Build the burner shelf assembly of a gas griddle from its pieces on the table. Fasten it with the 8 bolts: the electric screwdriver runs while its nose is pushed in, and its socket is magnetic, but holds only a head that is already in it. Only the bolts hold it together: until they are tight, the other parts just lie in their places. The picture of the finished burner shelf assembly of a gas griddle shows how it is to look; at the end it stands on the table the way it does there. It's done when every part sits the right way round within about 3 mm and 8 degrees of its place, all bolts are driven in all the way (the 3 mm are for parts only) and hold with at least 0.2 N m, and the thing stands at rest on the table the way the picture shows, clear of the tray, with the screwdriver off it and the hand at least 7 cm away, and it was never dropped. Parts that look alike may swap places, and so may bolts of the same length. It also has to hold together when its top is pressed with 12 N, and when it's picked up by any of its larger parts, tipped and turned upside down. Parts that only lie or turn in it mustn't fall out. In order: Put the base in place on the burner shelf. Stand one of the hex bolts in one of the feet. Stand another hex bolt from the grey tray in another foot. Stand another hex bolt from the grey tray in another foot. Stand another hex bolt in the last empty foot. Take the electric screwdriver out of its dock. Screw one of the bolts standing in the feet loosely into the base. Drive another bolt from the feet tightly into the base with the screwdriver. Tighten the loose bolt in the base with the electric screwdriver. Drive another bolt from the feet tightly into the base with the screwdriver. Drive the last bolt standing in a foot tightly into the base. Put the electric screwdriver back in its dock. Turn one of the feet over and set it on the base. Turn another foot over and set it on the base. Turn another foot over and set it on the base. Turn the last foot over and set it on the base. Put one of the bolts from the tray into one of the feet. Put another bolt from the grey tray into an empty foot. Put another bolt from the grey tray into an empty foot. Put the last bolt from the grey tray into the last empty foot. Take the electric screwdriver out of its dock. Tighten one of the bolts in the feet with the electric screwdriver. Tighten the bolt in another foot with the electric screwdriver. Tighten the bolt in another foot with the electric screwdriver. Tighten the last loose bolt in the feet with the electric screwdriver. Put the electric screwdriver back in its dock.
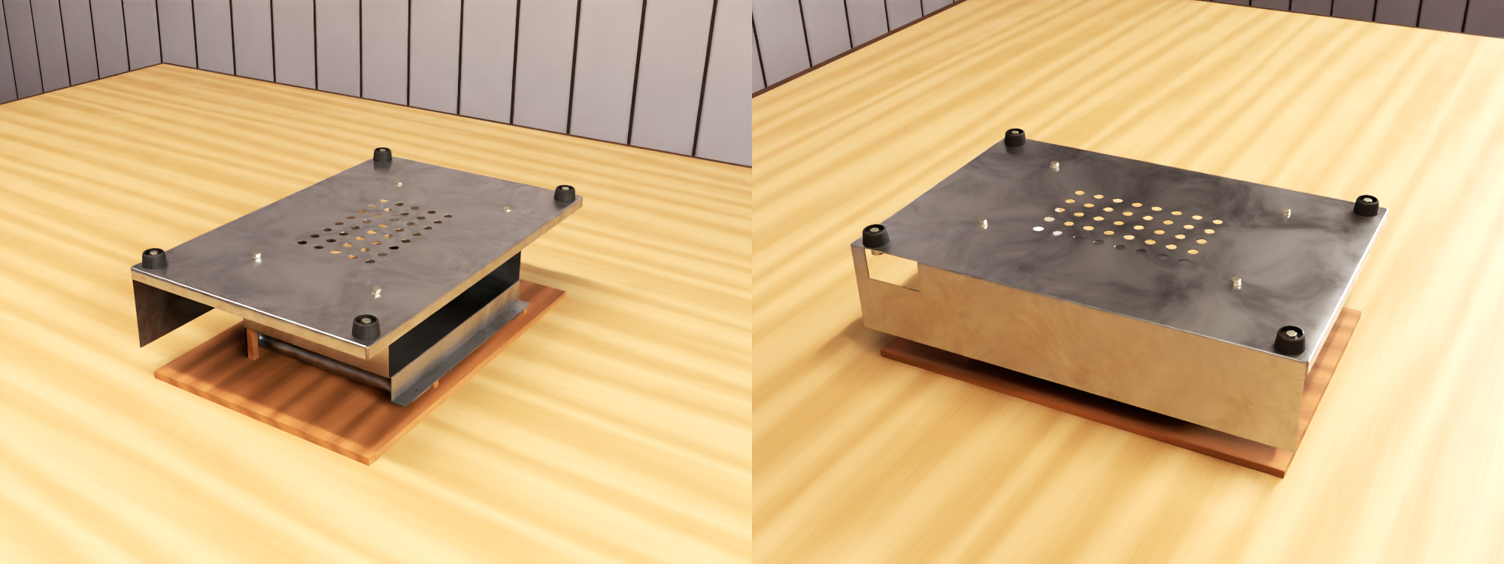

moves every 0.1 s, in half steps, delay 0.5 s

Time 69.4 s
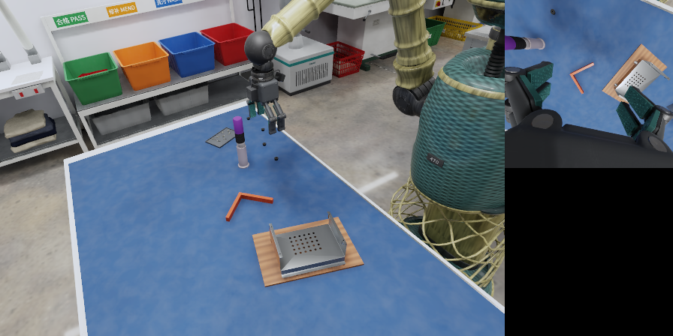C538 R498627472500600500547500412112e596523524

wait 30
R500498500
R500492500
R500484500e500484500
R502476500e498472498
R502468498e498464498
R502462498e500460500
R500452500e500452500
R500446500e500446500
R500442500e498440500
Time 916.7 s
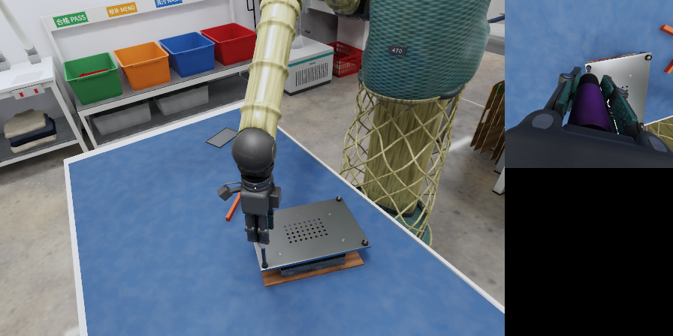C538 R491647382498600501526500596035e523524477

R500508500
hold
hold
hold
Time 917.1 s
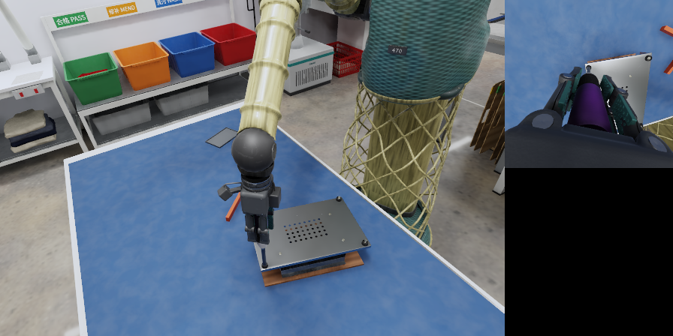C538 R491647382498600500526500597035e523523478

hold
hold
Re473512511
hold
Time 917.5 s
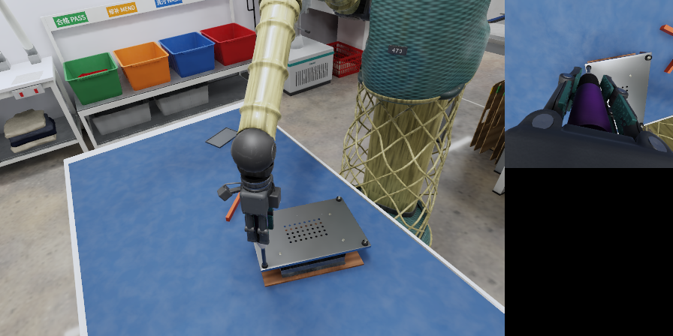C538 R491647382498600500526500597035e523524478

hold
hold
hold
hold
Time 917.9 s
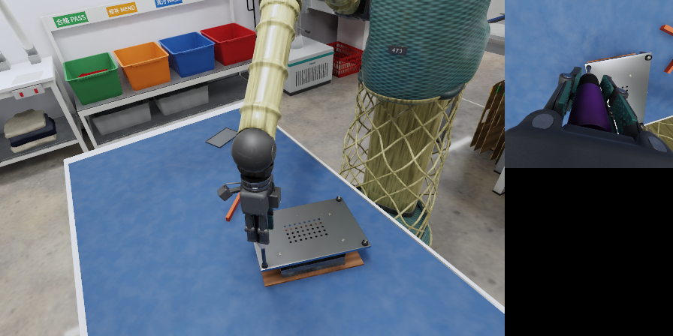C538 R491647382498600501526500596035e523524478

hold
hold
hold
hold
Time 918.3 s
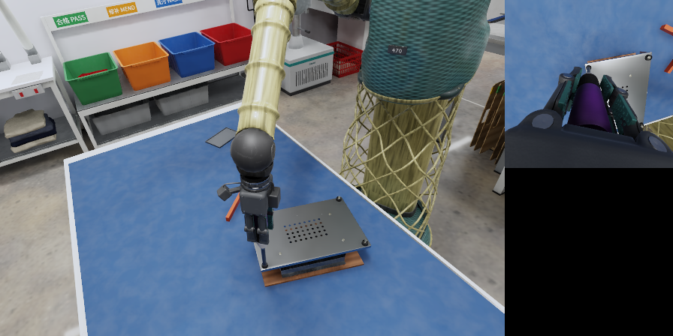C538 R491647382499600500526500596035e520525479

hold
hold
hold
hold
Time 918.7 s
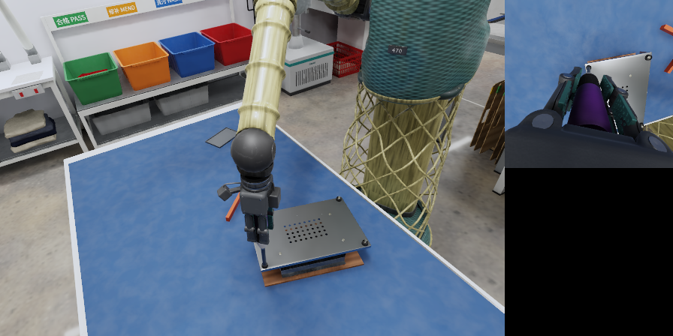C538 R491647382498600500526500596035e520525479

hold
hold
hold
hold
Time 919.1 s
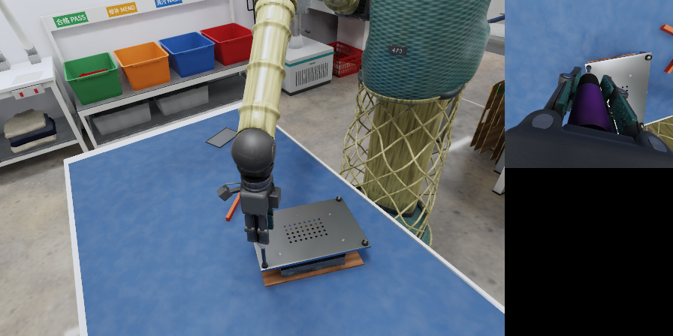C538 R491647382498600500526500596035e520525479

hold
hold
hold
hold
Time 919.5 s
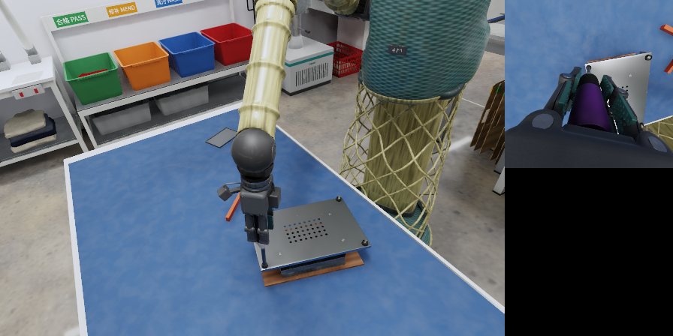C538 R491647382498600500526500596035e520525479

hold
hold
hold
hold
hold
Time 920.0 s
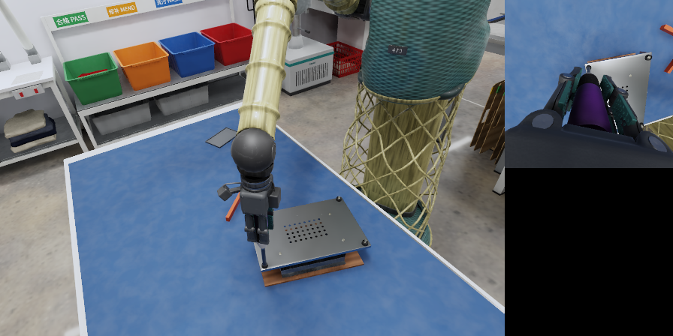C538 R491647382498600500526500596035e520525479

hold
hold
hold
hold
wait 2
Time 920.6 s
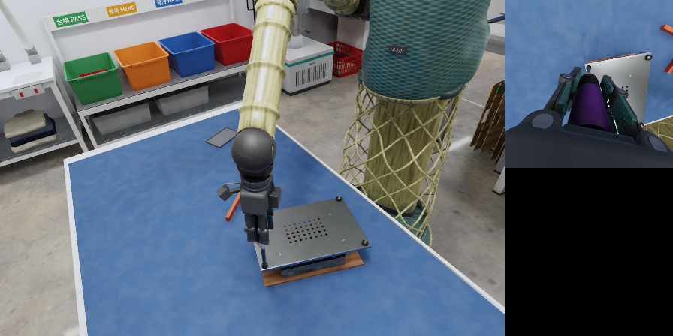C538 R491647382498600500526500596035e520525479

hold
hold
hold
R502504502
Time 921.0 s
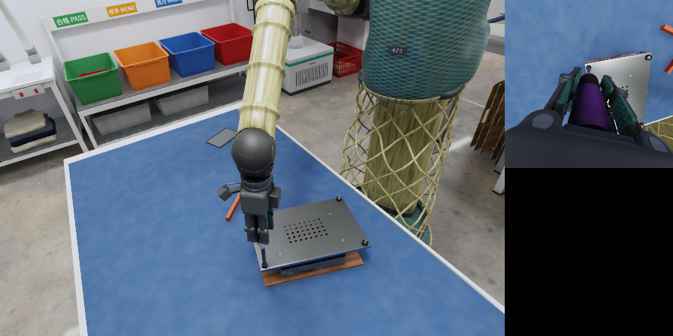C538 R491647382498600500526500596035e520525479

R502500502
R502498500
R502498500
hold
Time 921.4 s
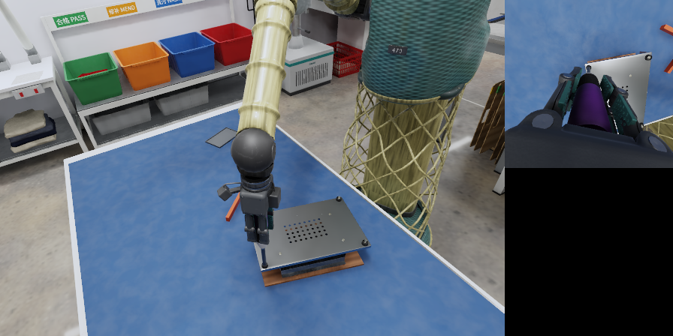C538 R491647382498600500526500596035e520525479

R500498502
hold
R500498500
R502496500
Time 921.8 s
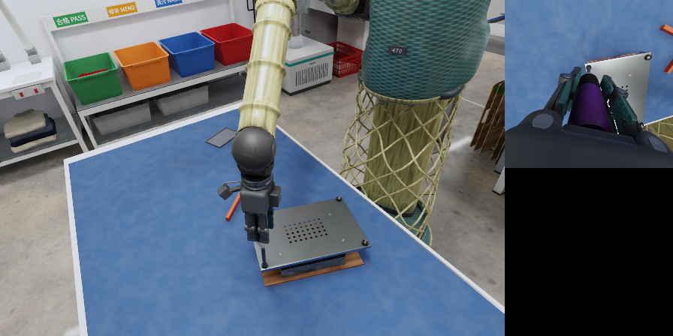C538 R491646382498600500526500596035e520524479

R502494500
R502490500
R502486500
R502482500
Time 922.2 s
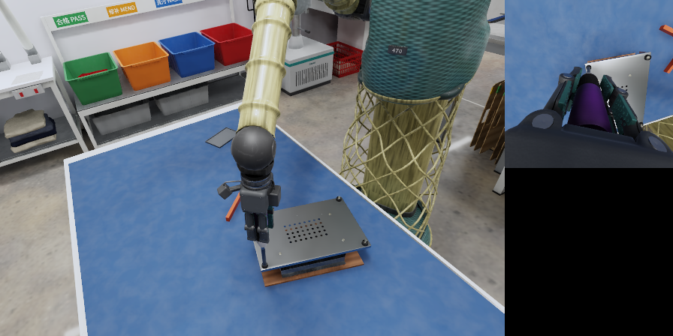C538 R491646382498600500526500596035e520523480

R500480502
R500474502
R500470500
R502478500
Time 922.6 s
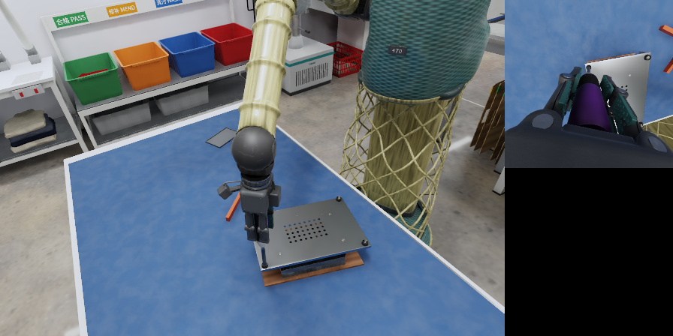C538 R491646382498600501526500596035e520523480

hold
hold
hold
hold
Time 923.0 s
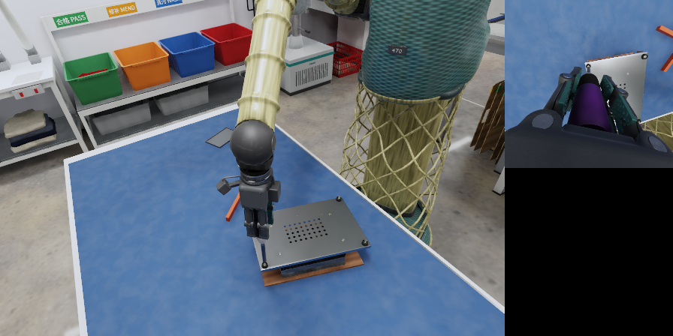C538 R491642382498600501526500596035e520521481

hold
B500500501
R509496493500498500500 B500500510
R532496475500494500500 B500500526
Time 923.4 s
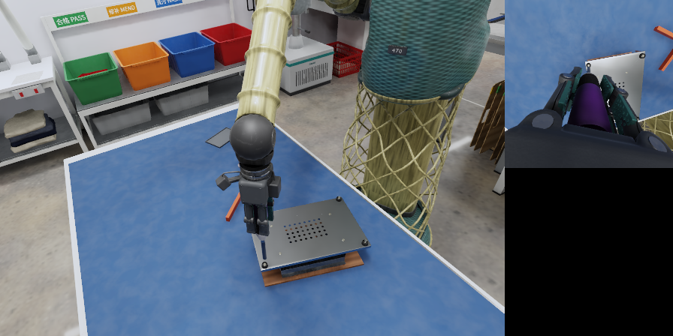C538 R492639382499600501526500596035e521520481

R568498451500490502500 B500500543
R592500439500488502500 B500500555
R591498447500488502500 B500500561
R561496470500492500500 B500500559
R520494494 B500500551
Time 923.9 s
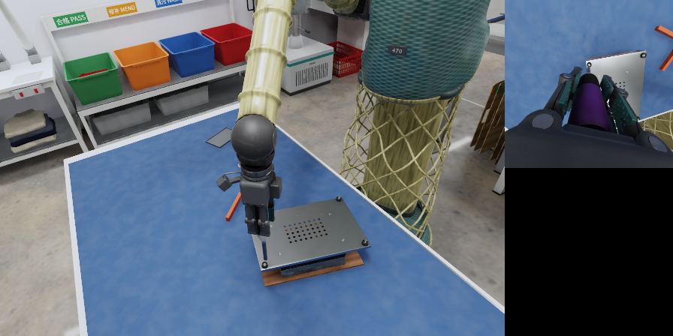C538 R494639380499600500525500597035e522520479

R473496513498504498500 B500500538
R434498527498508498500 B500500520
R405496535500512498500
R401494538500512498500
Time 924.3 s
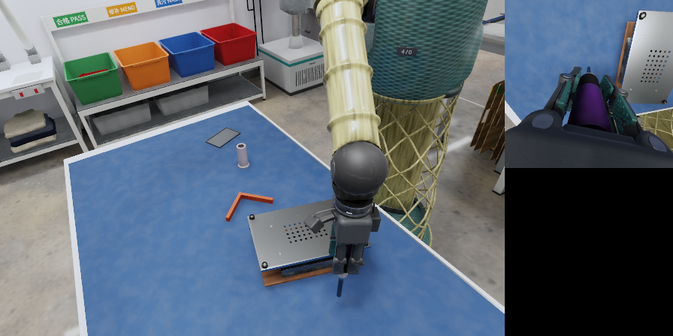C538 R541640350498600501501499600035e546525457

R429496529500510500500
R465498515
R490496505
R498494502
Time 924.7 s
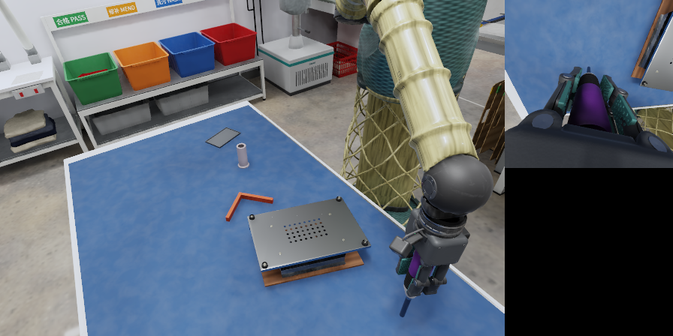C538 R563640342498600500491500600035e557523447

R496496502500502500500
hold
hold
hold
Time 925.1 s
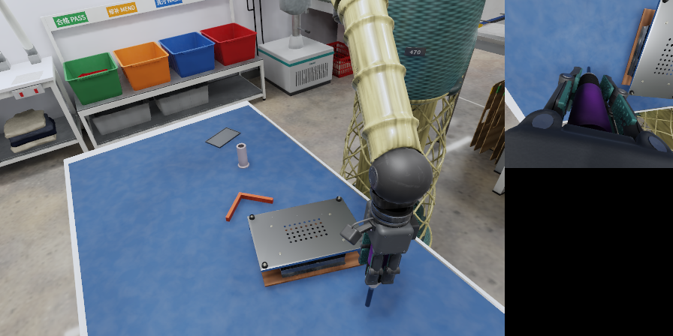C538 R548640348499600500498500600035e548520451

hold
hold
hold
hold
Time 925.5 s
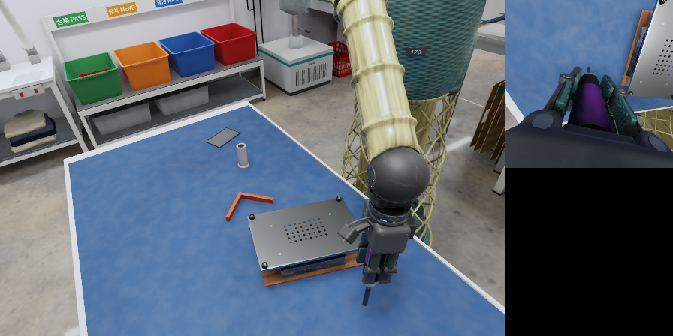C538 R547639348498600500499500600035e548520451

hold
hold
hold
hold
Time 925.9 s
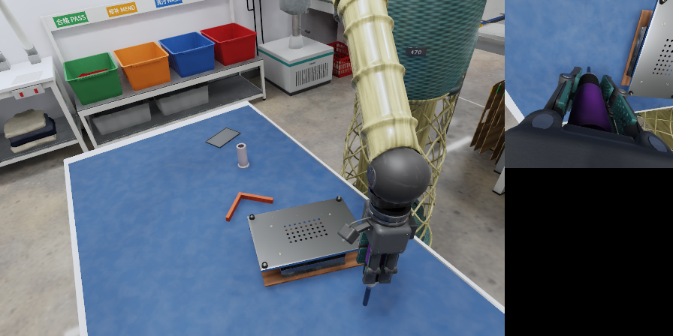C538 R547639348498600500499500600035e548520451

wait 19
R501496506
R501496526500498500500
R503494550500492500500
R503490576500480500500
R503488592500466500500
R502490602502450498500
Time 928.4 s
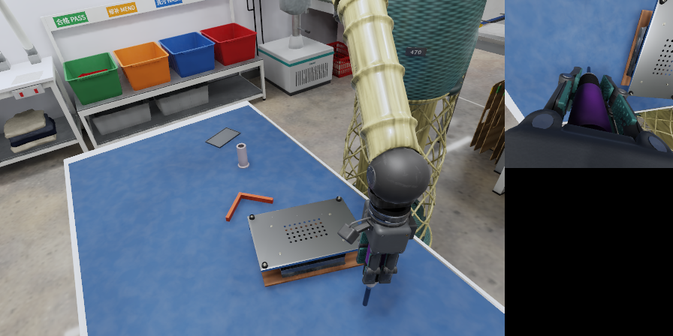C538 R547639348498600500499500600035e548520451

R503490608504438498500
R505490608502434498500
R505490608502432500500
R507490610502432500500
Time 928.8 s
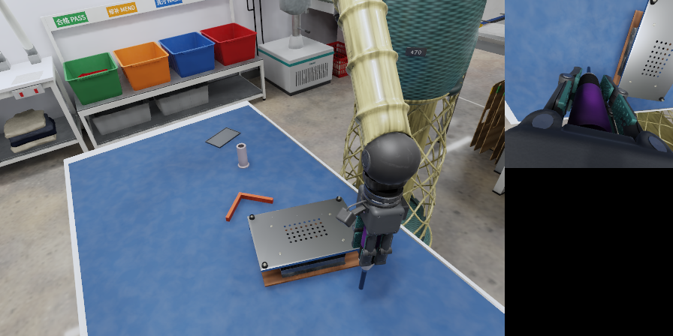C538 R547639363498600499484501599035e544507459

R509490610502432498500
R507492608502434498500
R505492608502434500500
R507492608502434500500
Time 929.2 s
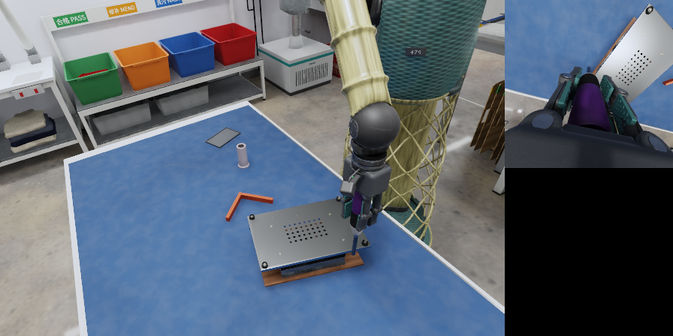C538 R548637384499600499445500584035e535498469

R509492608502436500500
R506494604502450500500
R503496596502464500500
R504494582502480500500
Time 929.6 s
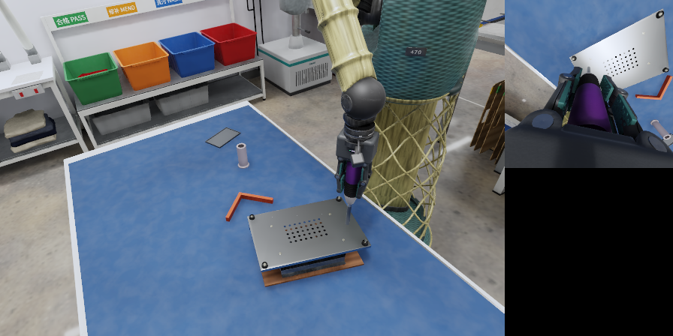C538 R549636407500600498411501546035e524489482

R502496566502492500500
R502506542
R502512518
R501510506
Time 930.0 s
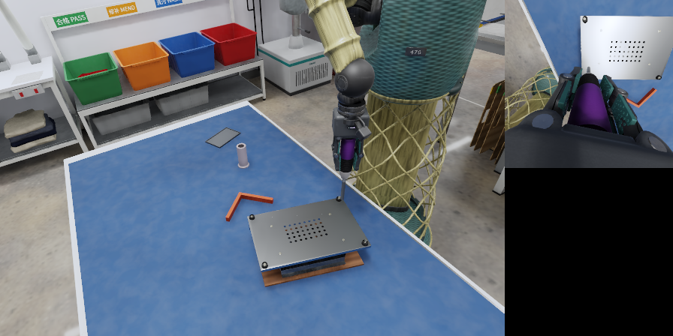C538 R551635431500600498400501505035e515483495

hold
hold
hold
hold
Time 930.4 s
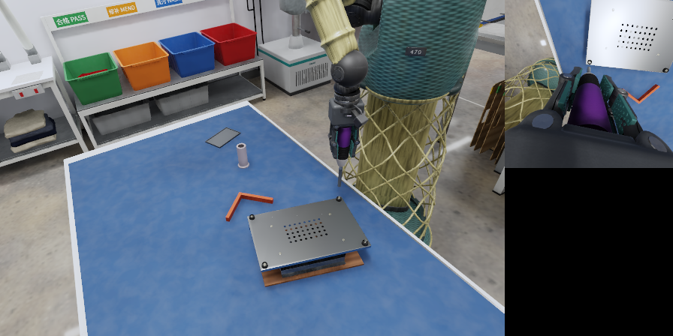C538 R551636443501600499400501499035e514479502

hold
hold
hold
hold
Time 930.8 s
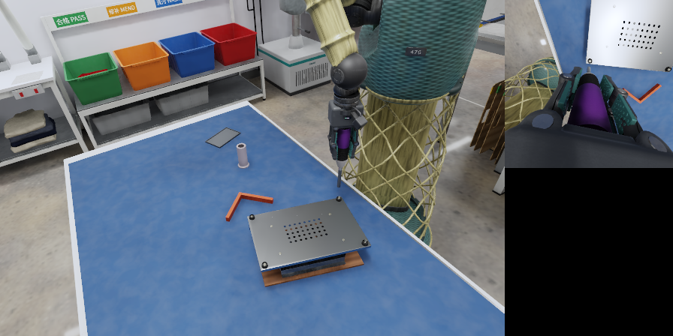C538 R551637443501600499400501499035e514480501

hold
hold
hold
hold
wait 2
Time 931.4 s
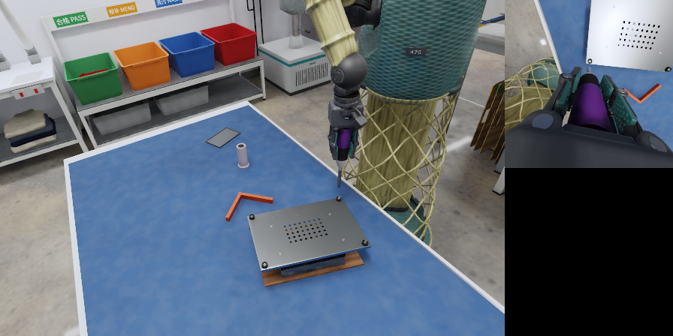C538 R551637443501600499400501499035e514480501

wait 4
R500500498
R501506494
R503514490
R503518488
R503518488498500500500
R503516490
R501512492
R501504494
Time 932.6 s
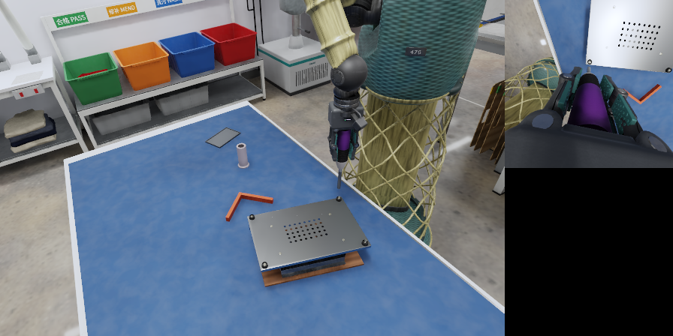C538 R551638442501600499400501499035e514480500

hold
hold
hold
hold
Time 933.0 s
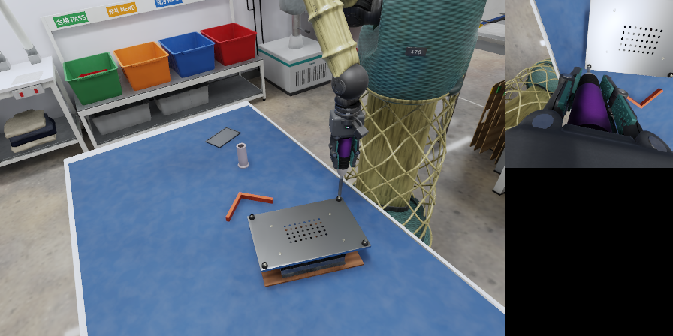C538 R552643440501600499400501499035e516483495

hold
R500498502
hold
R500498504
R500498502500500502500
hold
R500496500
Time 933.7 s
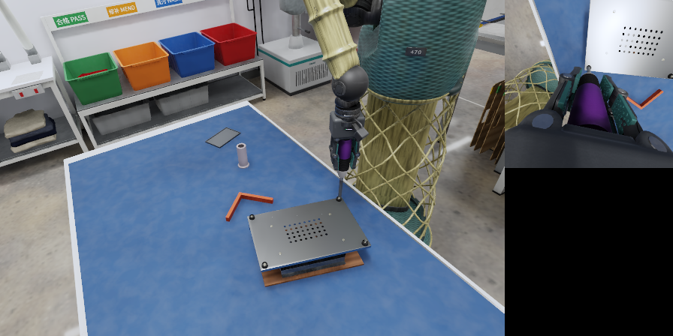C538 R551643439501600499400501499035e516483494

hold
hold
hold
R502498500
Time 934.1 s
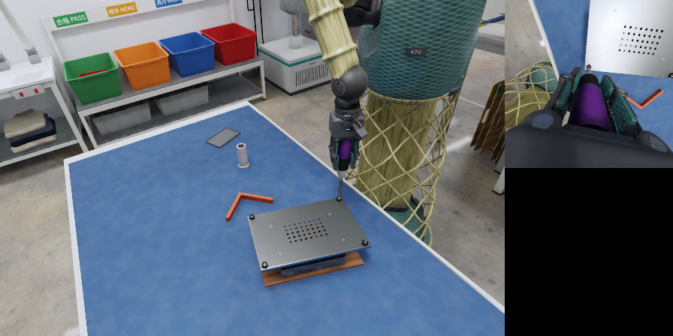C538 R551643440500600499400500499035e517483494

R502500500
R502502500
R502504502
hold
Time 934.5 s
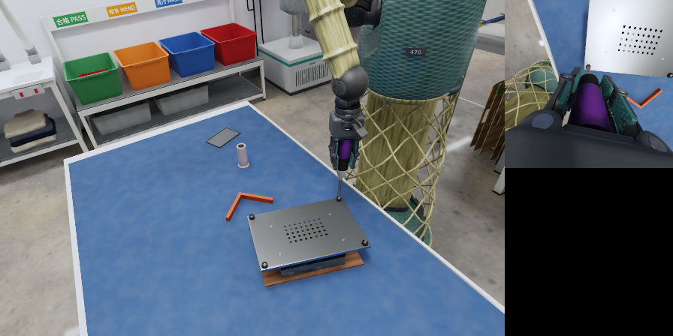C538 R551643440500600499400500499035e517483494

R500502500
R500500500
hold
R500498502
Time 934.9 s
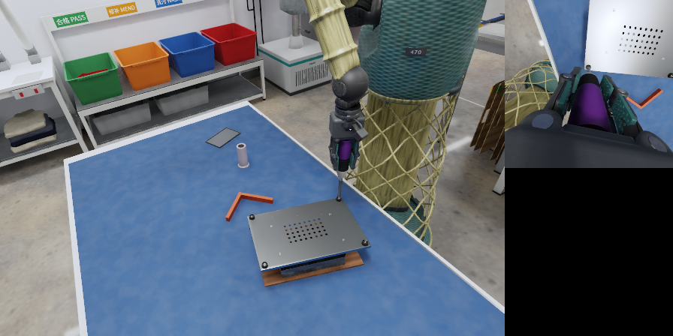C538 R551644439500600499400500499035e518483493

R498498502
R498500502500506500500
R500500502500520500500
R500500502500532502500
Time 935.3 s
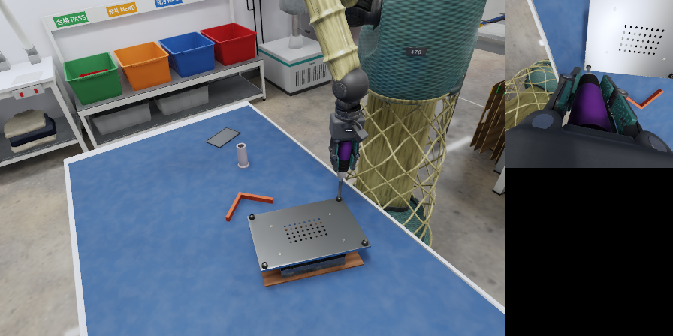C538 R551644440500600499400500499035e518484492

R500500502500538502500
R500500502502538502500
R498500500502538502500
R498500500502536502500
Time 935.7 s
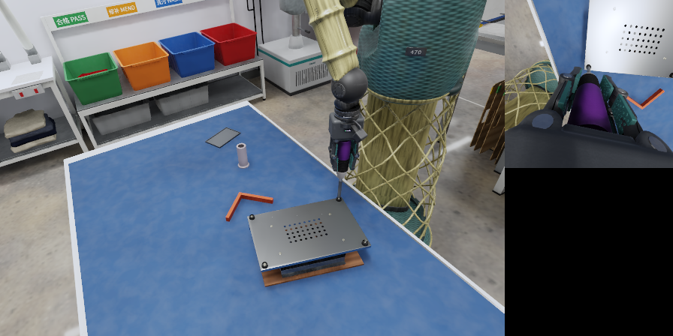C538 R551645440501600498400501503035e518483493

R500500500500536502500
R502500500500536502500
R502498500500538502500
R500498500500538502500
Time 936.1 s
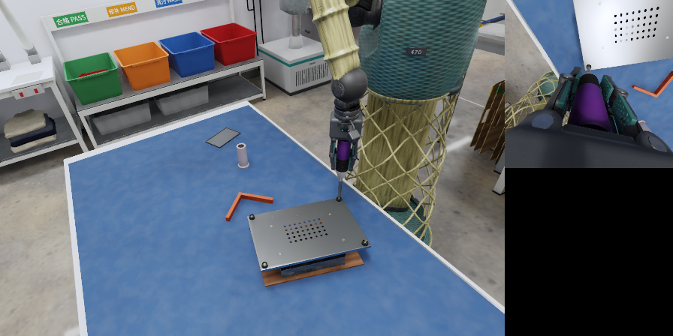C538 R551645440500600498404501527035e524481491

R500500502500536500500
R498500504502536500500
R498500502502536502500
R498500500502538502500
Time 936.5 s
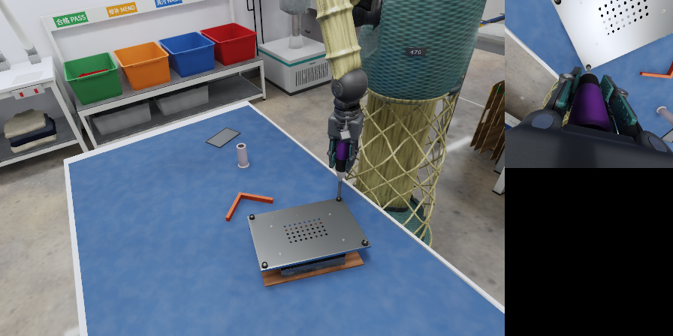C538 R551645440500600498417501556035e532478488

R500500500502538502500
R500500500502536502500
R500500500500536502500
R500500500500538502500
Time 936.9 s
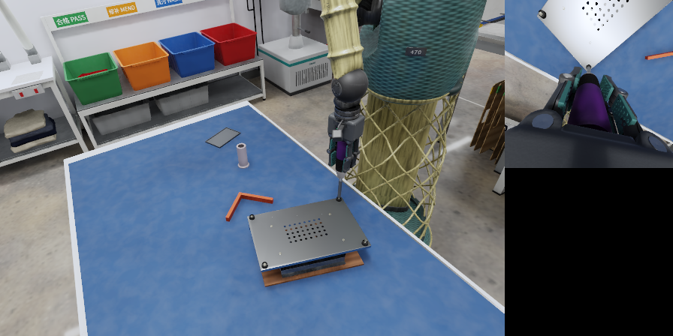C538 R551645440500600498433501575035e536477487

R500498500502538502500
R500498502502530502500
R500500502500516502500
hold
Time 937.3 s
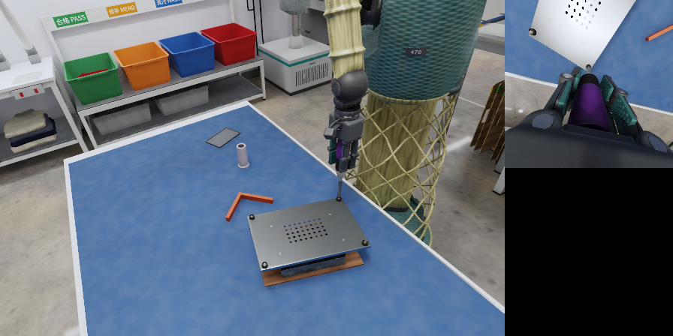C538 R551645440499600499457501590035e541476486

hold
hold
Re486504501
hold
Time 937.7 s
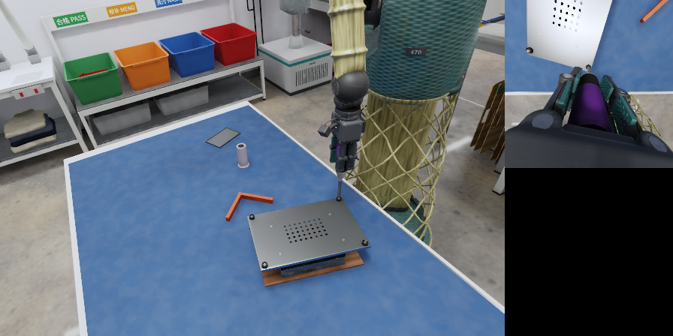C538 R551645440499600500483500599035e546475484

R500500500
R502504500
hold
R502504500
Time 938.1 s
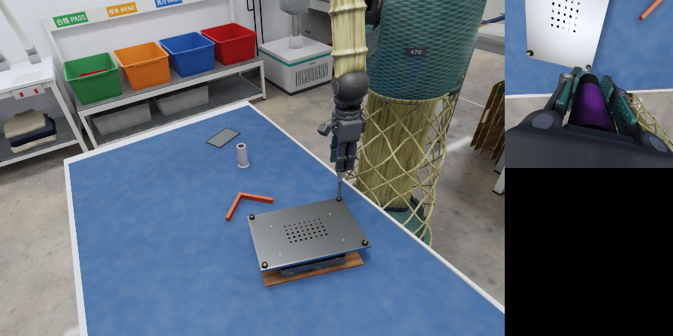C538 R551645440499600499485501599035e545475485

R500504500
R498504500502500500500
R500504500
R500506502
